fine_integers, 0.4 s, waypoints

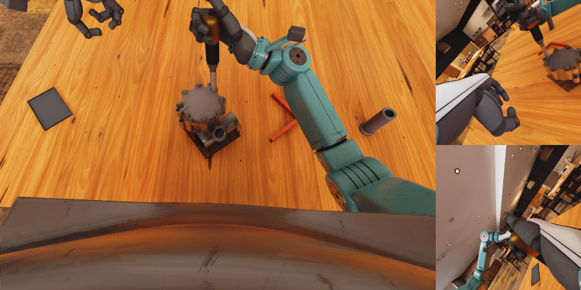R 454 74 334, -50 82 27, 86 49 11, 0, tips 68 94 79, 21 41 84, 5 34 75. L 541 278 259, 1 0 -100, -66 75 0, 8, tips 18 -30 107, 18 -64 108, 7 -43 74. Base. Head 3 66. Camera 121 3 594, 40 2 -92, 4 -100 0
45447,7366,33423,-5961,-12233,-9695,0,6781,9400,7908,2111,4122,8440,485,3384,7503,54092,27822,25882,-11020,29344,-15,820,1795,-3026,10659,1790,-6376,10770,658,-4316,7428,0,0,0,439,11588

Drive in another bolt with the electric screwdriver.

45498,7338,32822,-5998,-12157,-9670,0,6442,9590,7967,2131,4107,7789,481,3643,6813,54131,27821,25862,-11022,29348,-13,826,1793,-3000,10581,1789,-6367,10762,657,-4321,7444,0,0,0,439,11588
